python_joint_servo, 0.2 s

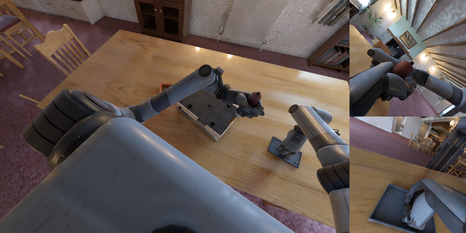R joints 55 32 -64 36 80 -104 -151, 541 -369 2, -3 -23 -97, -98 21 -2, 0, tips 18 36 108, 25 56 109, 6 44 75, -13 41 66. L joints 16 22 -23 115 110 -67 30, 389 -78 308, -77 -64 2, -64 77 -1, 0, tips 38 -58 105, 24 -37 71, 6 -36 70, -12 -32 64. Torso joints 675. Base. Head 35 62. Camera 103 37 650, 38 27 -88, 57 -82 0
right.servo_j([0.963, 0.554, -1.117, 0.624, 1.391, -1.821, -2.639])
right.gripper.move(0.000)
right.move_thumb(0.018, 0.036, 0.108)
right.move_index(0.025, 0.056, 0.109)
right.move_middle(0.006, 0.044, 0.075)
right.move_ring(-0.013, 0.041, 0.066)
left.servo_j([0.287, 0.388, -0.397, 1.999, 1.913, -1.171, 0.515])
left.gripper.move(0.000)
left.move_thumb(0.038, -0.058, 0.105)
left.move_index(0.024, -0.037, 0.071)
left.move_middle(0.006, -0.036, 0.070)
left.move_ring(-0.012, -0.032, 0.064)
torso.move(0.675)
base.move(0.000, 0.000, 0.000)
head.move(0.611, 1.086)

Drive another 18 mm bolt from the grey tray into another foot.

right.servo_j([0.962, 0.552, -1.118, 0.622, 1.392, -1.820, -2.640])
right.move_thumb(0.018, 0.039, 0.107)
right.move_index(0.025, 0.051, 0.108)
left.servo_j([0.290, 0.391, -0.397, 2.002, 1.910, -1.170, 0.517])
left.move_thumb(0.037, -0.060, 0.104)
left.move_index(0.025, -0.045, 0.056)
left.move_middle(0.007, -0.044, 0.058)
left.move_ring(-0.012, -0.042, 0.055)
head.move(0.609, 1.086)
